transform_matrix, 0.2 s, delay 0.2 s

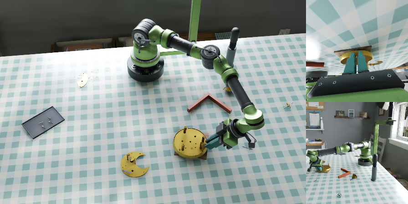R 466 199 797, -15 -59 -79, 97 -24 0, 11. Camera 1229 -98 1974, -64 7 -76, 11 99 0
matrix: 0.191 0.970 -0.147 0.466 0.769 -0.241 -0.592 0.199 -0.610 0.000 -0.792 0.797; gripper: 0.011

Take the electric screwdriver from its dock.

matrix: 0.191 0.970 -0.147 0.469 0.769 -0.241 -0.592 0.209 -0.610 0.000 -0.792 0.810
